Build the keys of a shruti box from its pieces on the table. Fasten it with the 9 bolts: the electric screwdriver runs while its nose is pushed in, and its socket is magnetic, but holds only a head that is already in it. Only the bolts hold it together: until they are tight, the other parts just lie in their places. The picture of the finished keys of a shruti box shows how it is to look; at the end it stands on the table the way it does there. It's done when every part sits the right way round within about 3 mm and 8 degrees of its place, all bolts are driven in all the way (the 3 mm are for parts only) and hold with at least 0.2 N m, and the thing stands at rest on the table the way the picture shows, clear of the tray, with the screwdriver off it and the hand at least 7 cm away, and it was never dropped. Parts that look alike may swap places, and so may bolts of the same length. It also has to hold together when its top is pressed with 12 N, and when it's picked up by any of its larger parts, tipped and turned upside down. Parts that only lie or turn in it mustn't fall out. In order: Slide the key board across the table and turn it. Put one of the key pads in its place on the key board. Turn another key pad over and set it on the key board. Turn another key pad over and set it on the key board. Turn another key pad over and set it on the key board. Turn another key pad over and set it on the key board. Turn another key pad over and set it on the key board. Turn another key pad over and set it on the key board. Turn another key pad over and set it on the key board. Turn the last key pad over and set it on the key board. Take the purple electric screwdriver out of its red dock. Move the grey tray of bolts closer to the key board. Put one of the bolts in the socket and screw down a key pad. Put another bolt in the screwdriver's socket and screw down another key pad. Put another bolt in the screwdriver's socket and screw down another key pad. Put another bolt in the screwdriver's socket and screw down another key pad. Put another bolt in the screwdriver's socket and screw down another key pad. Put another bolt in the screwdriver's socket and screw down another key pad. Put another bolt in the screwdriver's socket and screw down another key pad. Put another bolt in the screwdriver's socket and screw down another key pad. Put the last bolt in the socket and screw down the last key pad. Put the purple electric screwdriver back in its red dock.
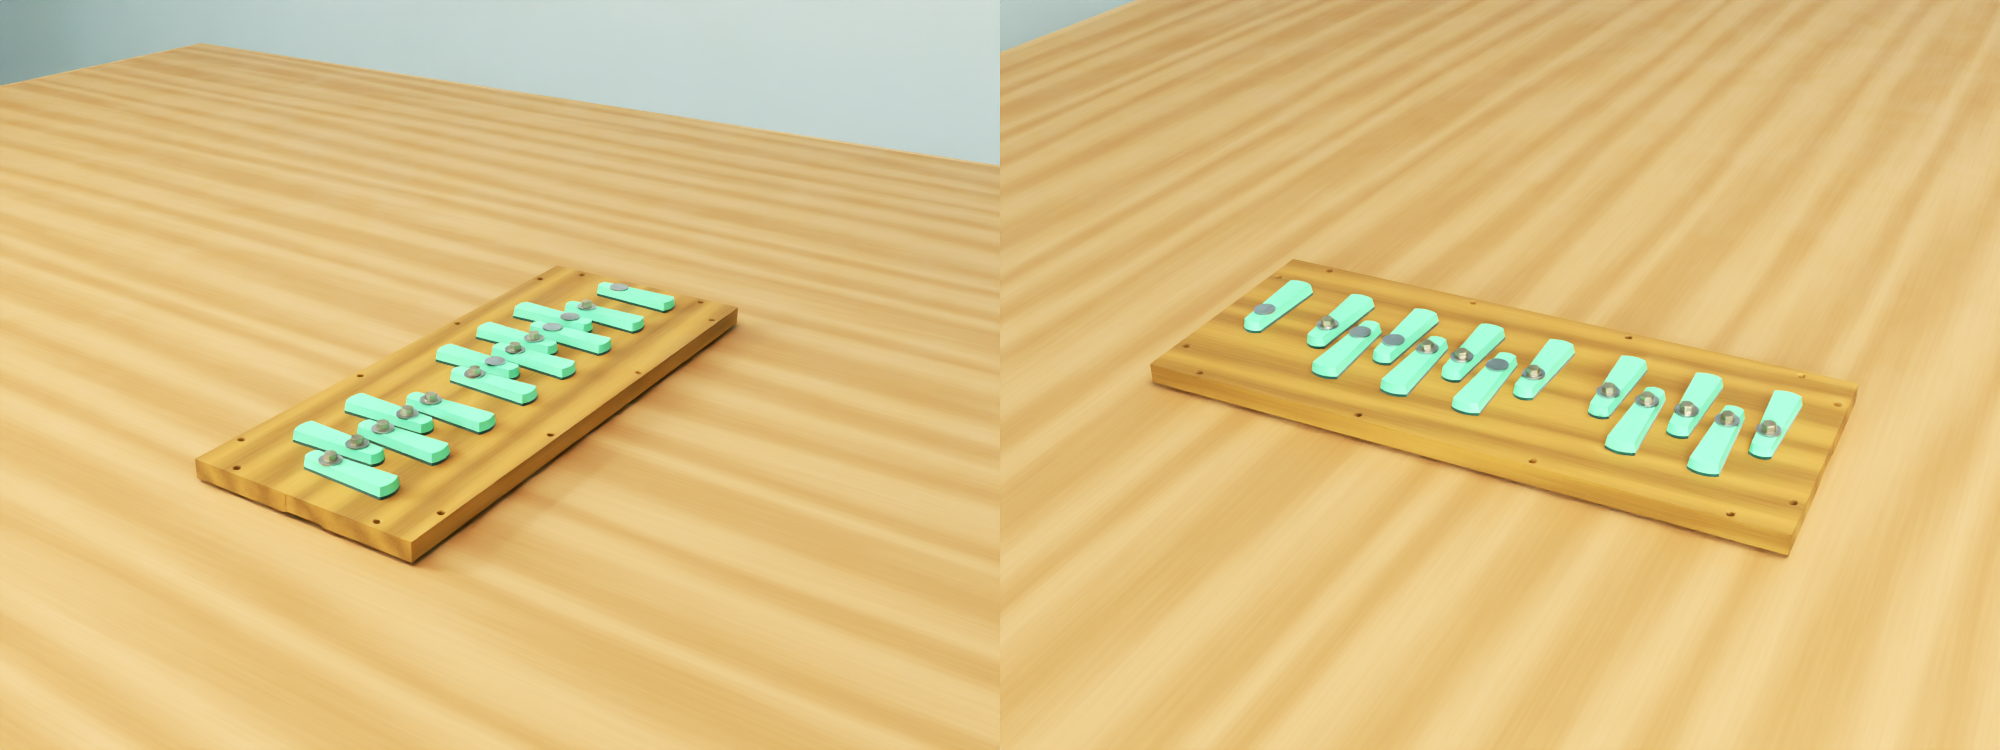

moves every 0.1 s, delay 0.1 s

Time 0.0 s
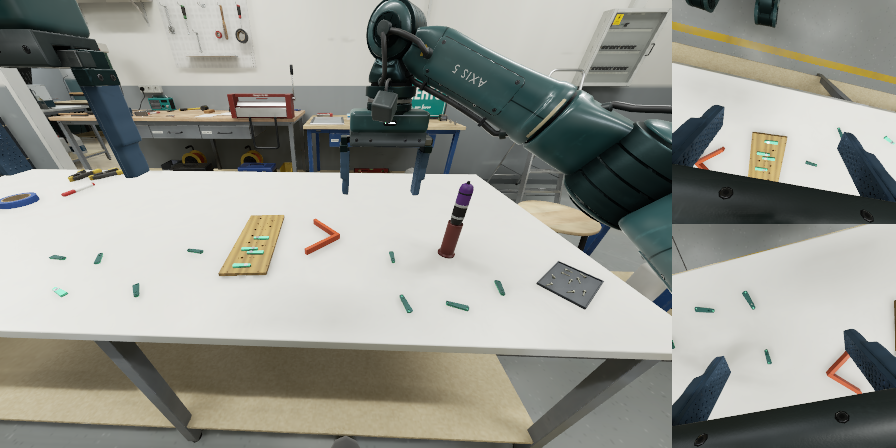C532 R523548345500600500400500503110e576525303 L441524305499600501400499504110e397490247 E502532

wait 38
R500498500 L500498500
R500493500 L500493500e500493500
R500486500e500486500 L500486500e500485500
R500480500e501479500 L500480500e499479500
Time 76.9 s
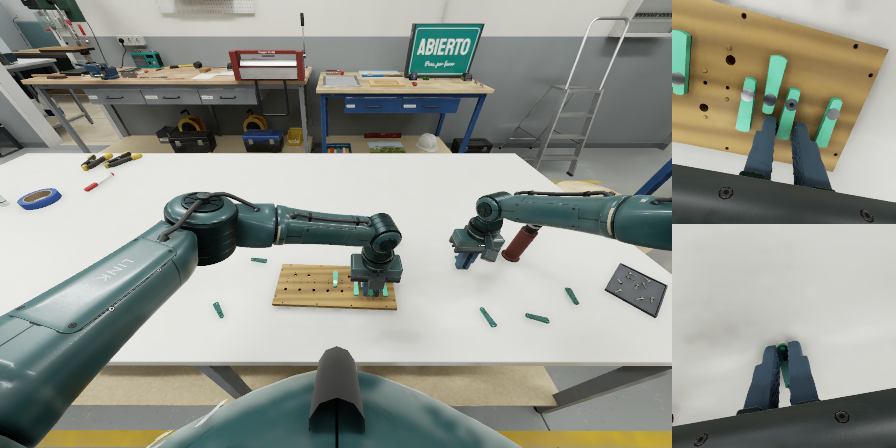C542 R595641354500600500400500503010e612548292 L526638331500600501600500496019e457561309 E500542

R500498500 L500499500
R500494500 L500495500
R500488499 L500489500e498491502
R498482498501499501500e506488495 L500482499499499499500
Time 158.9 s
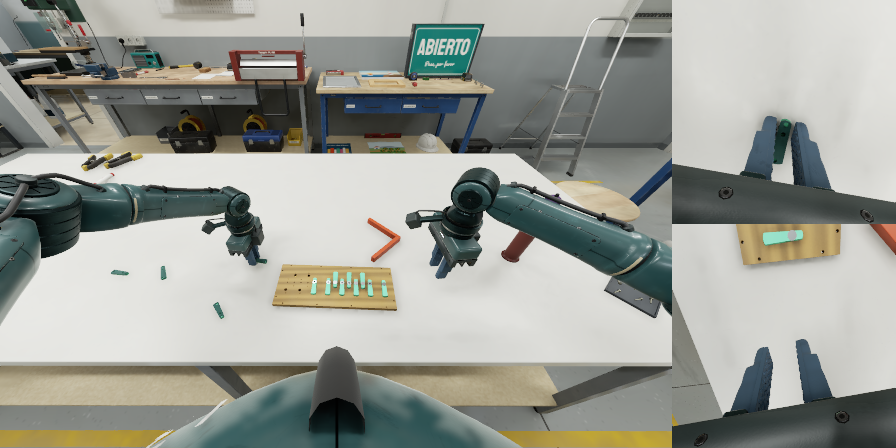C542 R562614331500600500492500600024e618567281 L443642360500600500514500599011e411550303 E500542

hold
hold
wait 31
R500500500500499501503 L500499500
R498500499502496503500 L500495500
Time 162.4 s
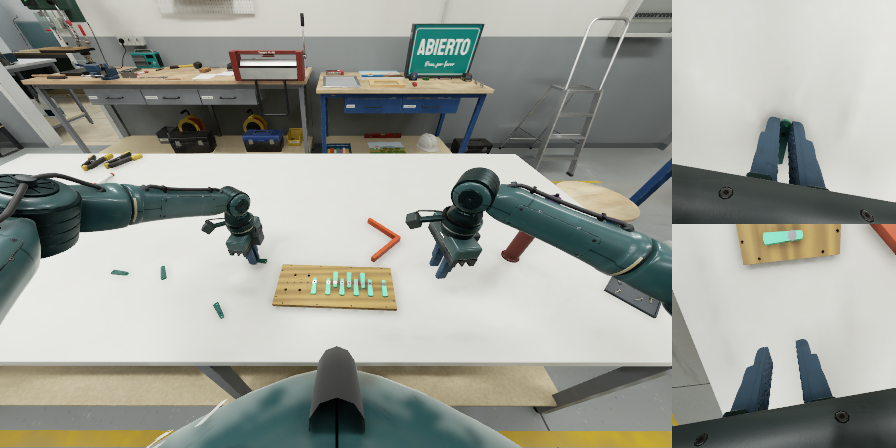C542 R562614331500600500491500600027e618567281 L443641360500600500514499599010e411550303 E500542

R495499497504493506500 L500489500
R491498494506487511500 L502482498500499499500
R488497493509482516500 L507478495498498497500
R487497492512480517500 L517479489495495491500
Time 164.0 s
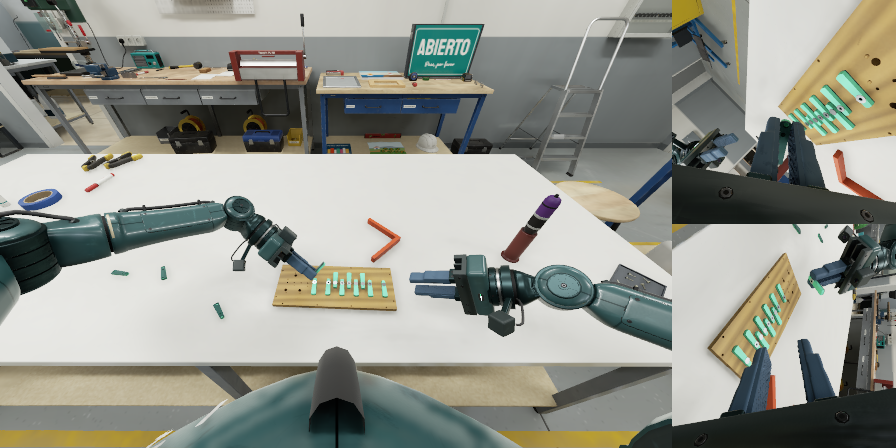C542 R542606316416541536459409510027e636562242 L495615327579552468494559580010e401562295 E500542

R491492493524494509500 L534485477484496484500e505539489
R491494491524495510500 L534485476483496484500e508542487
R490493491525496510500e478554467 L537484475481496483500e513545485
R490493493525497509500 L538484475482497484500e519546483
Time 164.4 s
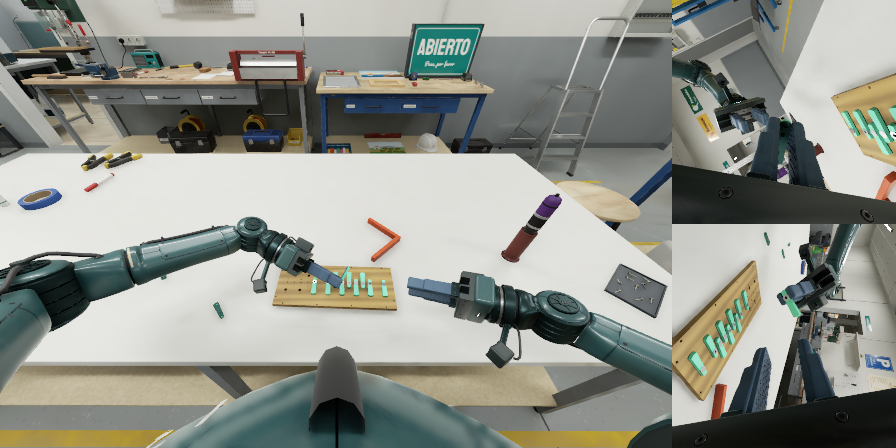C542 R537602312409511540476408468027e630579231 L512608315591518463509581559010e405580289 E500542

R487495497519499507500 L535487479485499487500e522542484
R484496501512499505500 L530492483489499490500
R486498503506499502500 L520496489494499494500e514518493
R490499503 L512498494
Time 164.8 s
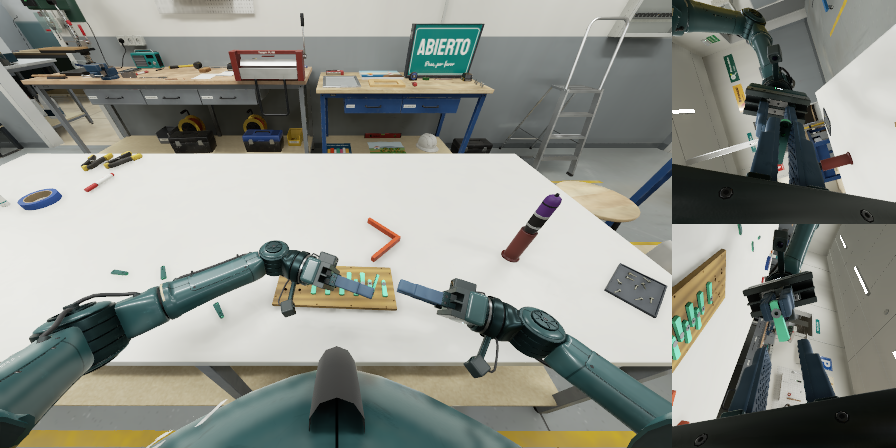C542 R531601312408498539481414453027e621593227 L524604309593501463519586547010e413594284 E500542

R495500502
hold
L500500500
hold
hold
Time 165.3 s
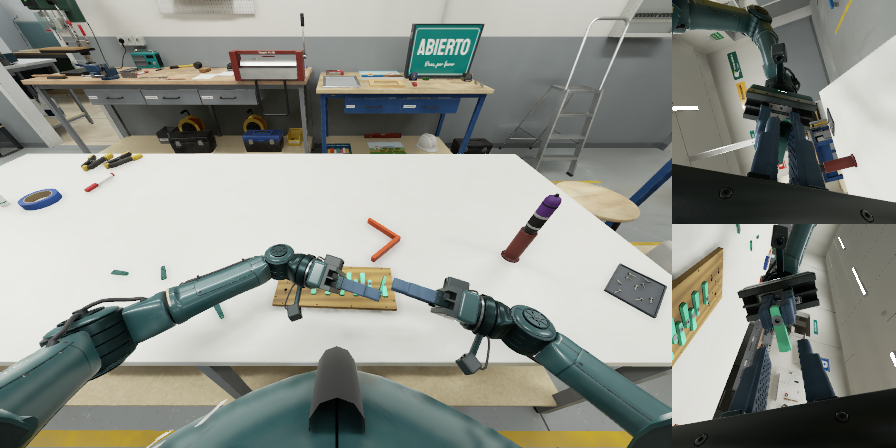C542 R531601313408499539481414453027e621594228 L524604308593501463518586547010e414595284 E500542

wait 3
R496500502
R491500504
R489500504501500501500
R490501503
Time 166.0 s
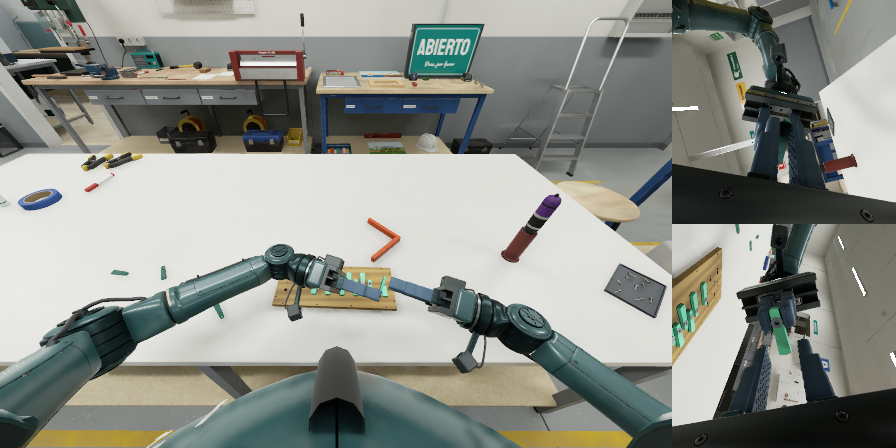C542 R528601314408498539482414453027e620596230 L524604308593501463518586547010e414595284 E500542

R494501502500500500500
hold
hold
R500500500500500500473
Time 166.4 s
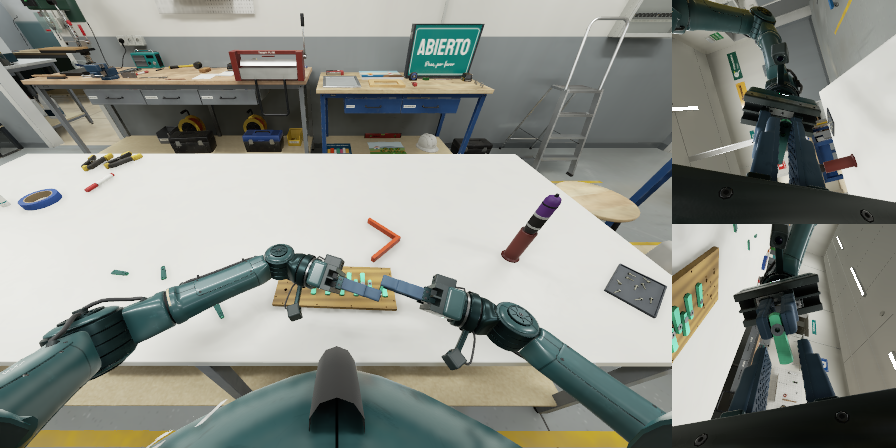C542 R526601315408498539482414453027e619596231 L524604308593501463518586547010e414595284 E500542

hold
hold
hold
hold
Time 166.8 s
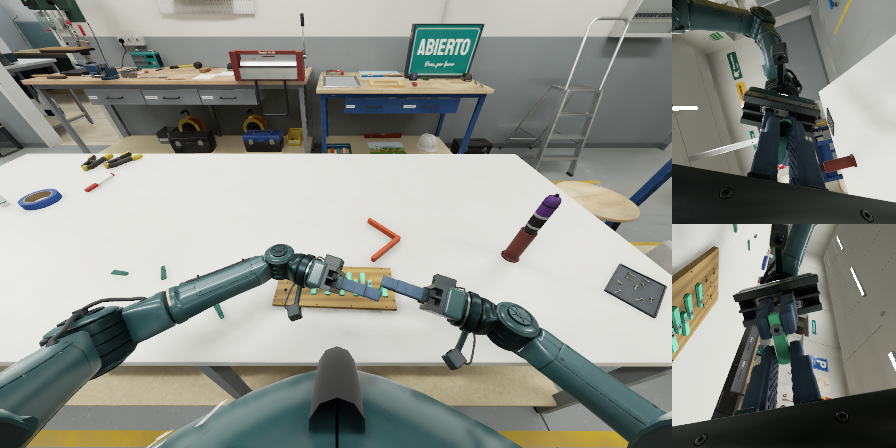C542 R526601315408498539482414453012e619597231 L524604308593501463518586547010e414595284 E500542

R500500500
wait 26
L500500500500500500514
hold
hold
hold
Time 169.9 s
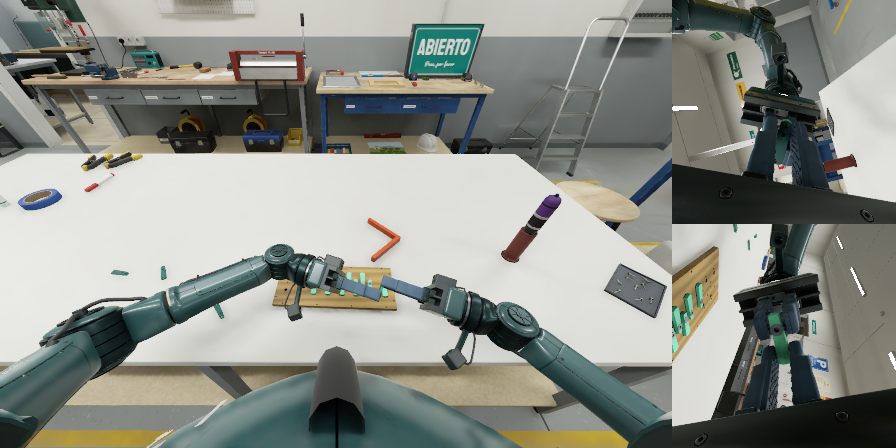C542 R526601315408498539482414453012e619597231 L524604308593501463518586547023e414595284 E500542

hold
R504500498 L496500502
R508500496 L492500504e498503496
R510502496499500498500 L484502505502500501500
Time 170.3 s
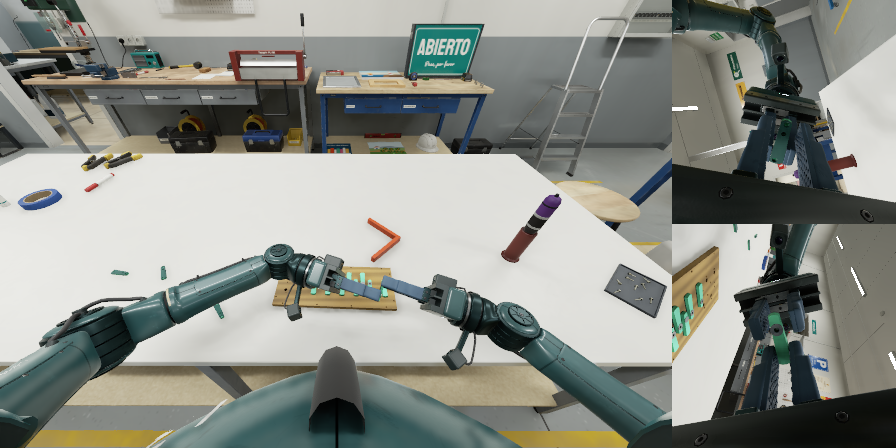C542 R527601314408498539482414453012e619596230 L523604309593501463518586547024e413595283 E500542

R510504497497500495500 L476504506505501502508
R500507502495500491500 L470506506512501505500
R486511509492500486500 L469510503518502508500
R482512512492500485500e515471549 L471510502519503509500
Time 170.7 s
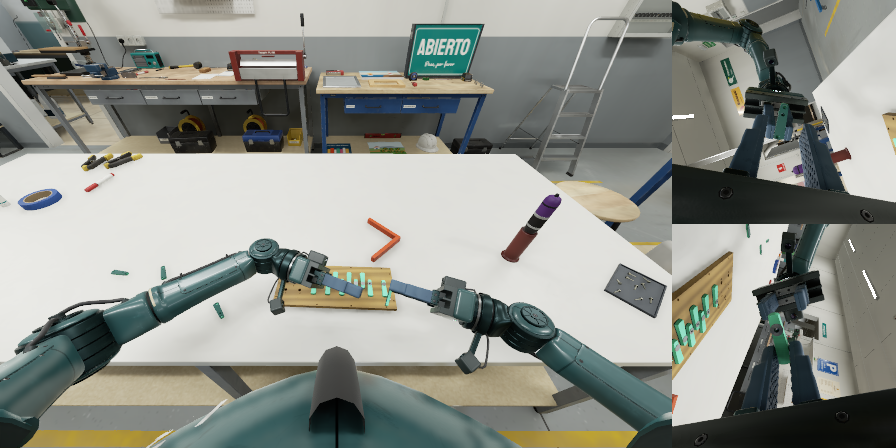C542 R527604315409513539470414460012e626587238 L510607311592514463513578561032e405591282 E500542

R484511512493500486500e508475545 L475510502518503508500
R485509511493500487500e501482541 L477509500517503507500
R484509512492501486500 L475509500518505508500
R481511513491501484500 L471510501520506510500
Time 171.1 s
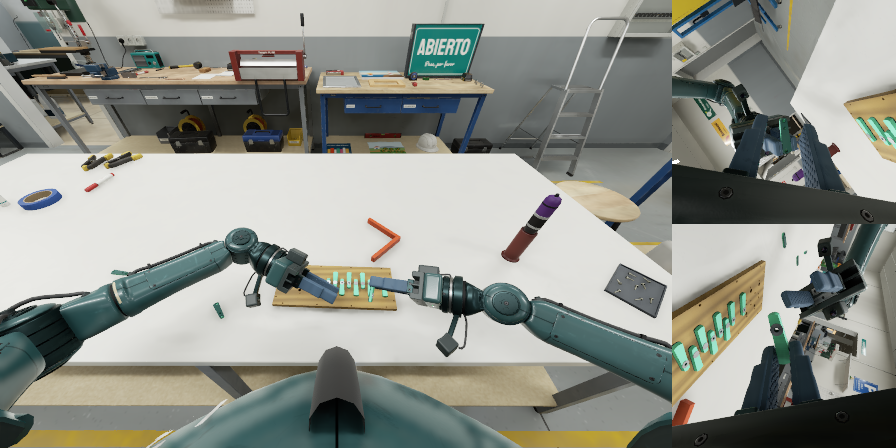C542 R519608320414536536452418469012e627579256 L499611312586536465508559580032e397584280 E500542

R479512516490501483500 L468512501521507511500
R478514518490502481500 L464513502522510512500
R478515518490503480500 L462513503523512513500
R478515517489503480500 L461512504523513513500
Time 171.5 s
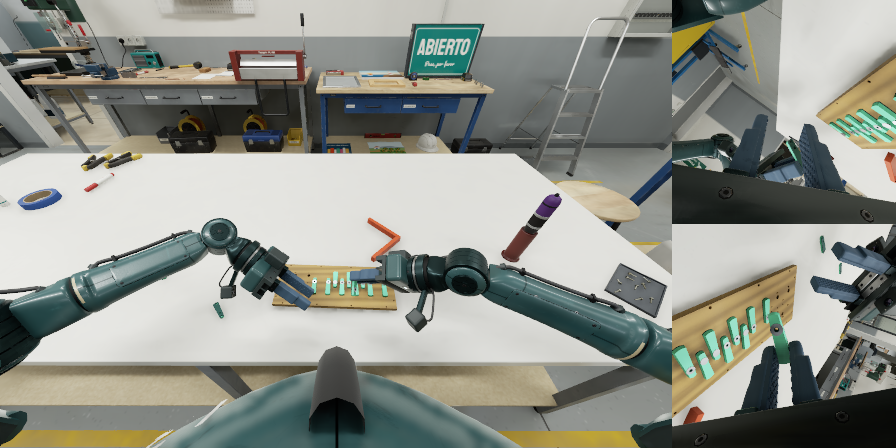C542 R511614326427560531433429480012e613586273 L486616313575558469511535593032e390577277 E500542

R477514516489502479500 L461511504522514514500
R477513516490501479500 L461511504520515515500
R477512515490502480500 L461511504519516515500
R478512515490502480500 L460510504518517515500e490484494
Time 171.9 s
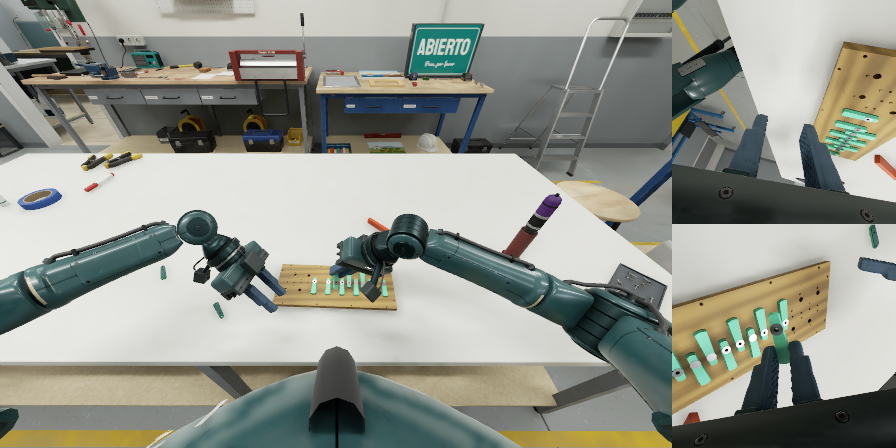C542 R499621335454586520411454494012e592585292 L466621315551584480531504595032e385571274 E500542

R478512515490502479500 L460510503517518516500
R478512515491502479500 L461510503515519517500
R479511515492502480500 L461510503514519517500
R480512514492502482500 L460509503512520517500
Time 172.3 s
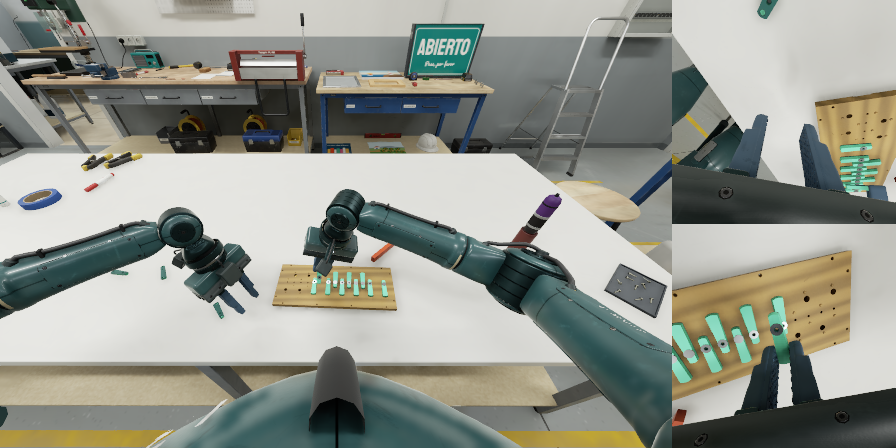C542 R490626342484598507401484501012e565578304 L448626316523597491557494582032e381565270 E500542

R483514511494502485500 L462509504510519517500
R490518507496501491500 L470512504508515514500
R496520504498500495500 L479513502505510510500
R499517501 L490512500502505505500
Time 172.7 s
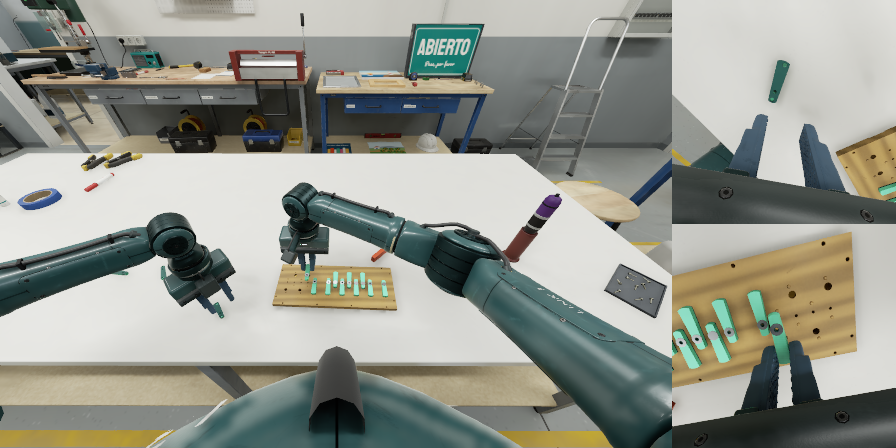C542 R485633345500600500400500503012e547575304 L435631318501600500576499566032e379564268 E500542

R499510500 L497509500501502502500
R500505501
hold
R500500500
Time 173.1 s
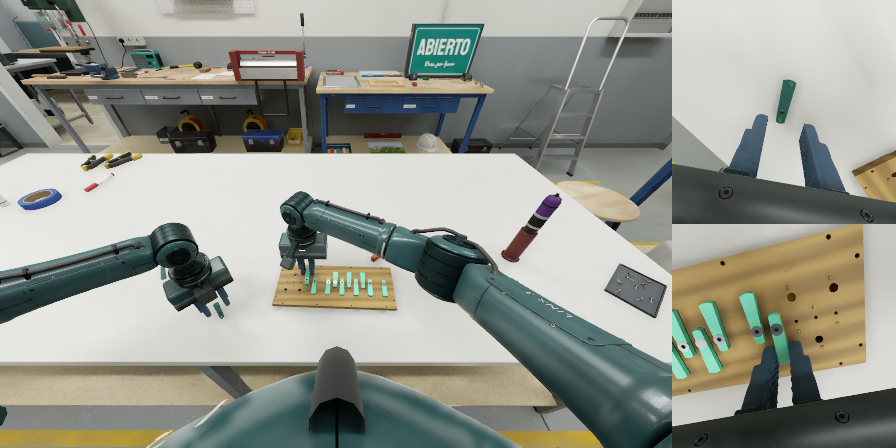C542 R484636345501600500400501503012e546576303 L434633318499600501577500564032e379565268 E500542

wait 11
L500501500
R500501500500501500500 L499503500
R500502500 L499505500
R500504500 L499509499
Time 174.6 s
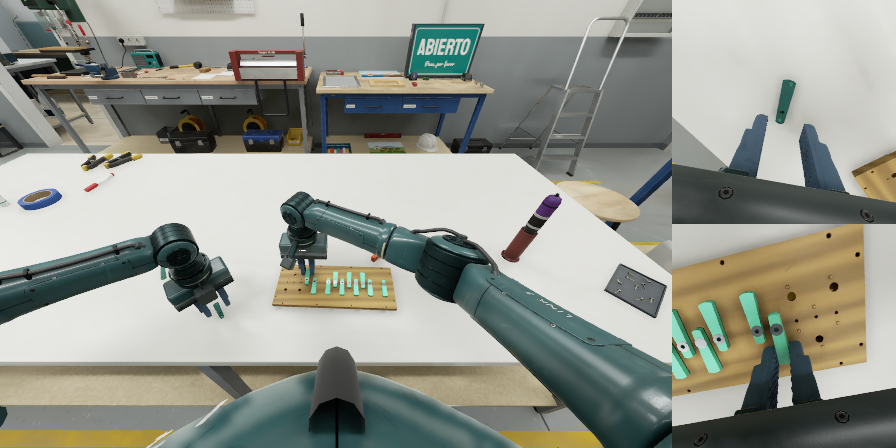C542 R485636345501600500400501504012e546576303 L434634318500600501577500564032e379565268 E500542

R500505501500501500500 L499513499
R500505501 L499513500
R500504500 L499512500
R500503500 L499509499
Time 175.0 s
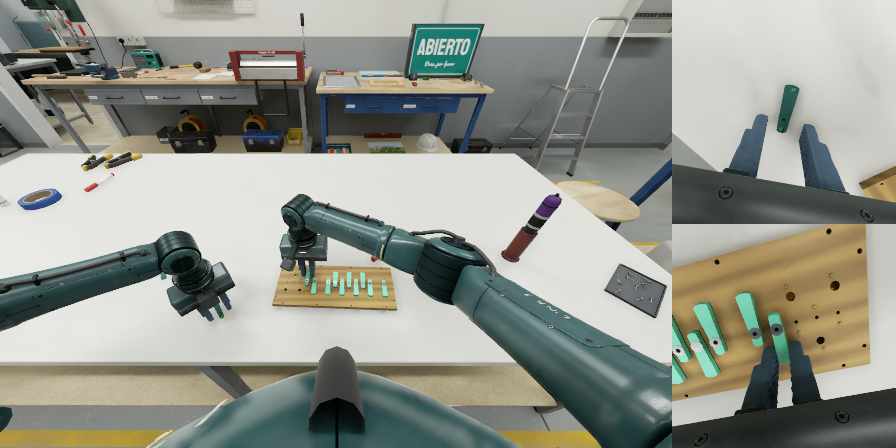C542 R485638345501600500400501505012e546577303 L434639318500600501577500564032e380567268 E500542

L500506499
R500502500
hold
L500500500500500500468
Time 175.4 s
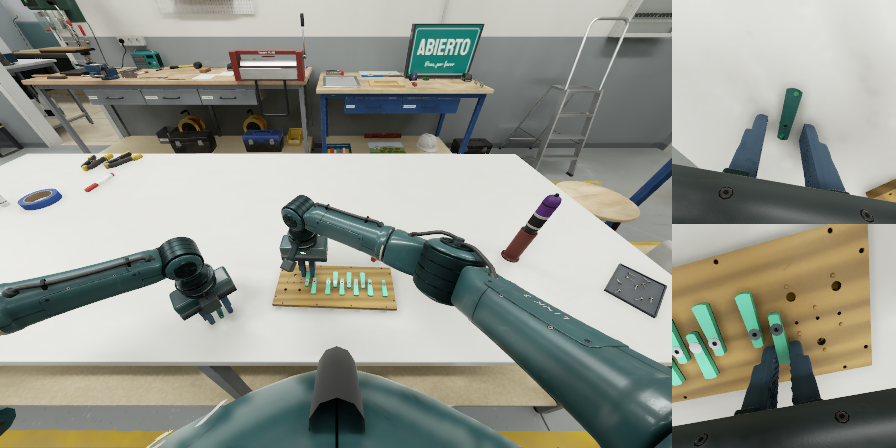C542 R485639345501600500400501505012e545577303 L433641317500600501577500564032e380568268 E500542

hold
hold
hold
hold
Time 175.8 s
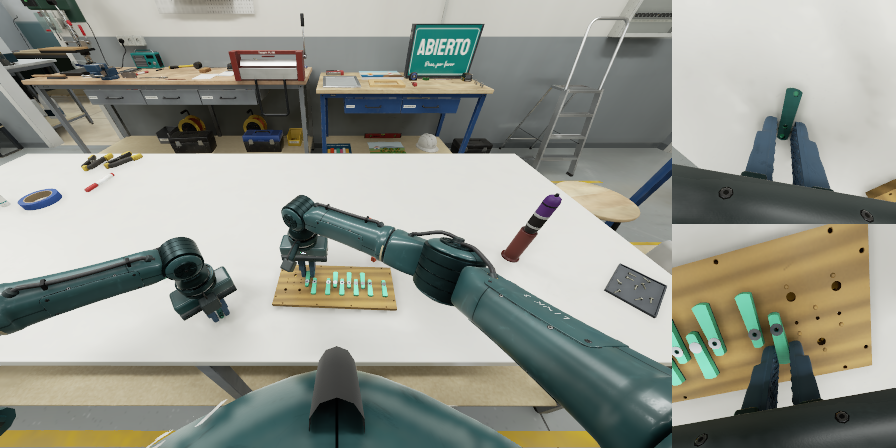C542 R485639346501600500400501505012e545577303 L433641317500600501577500564011e380568268 E500542

hold
hold
hold
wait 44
R499501500499500500514
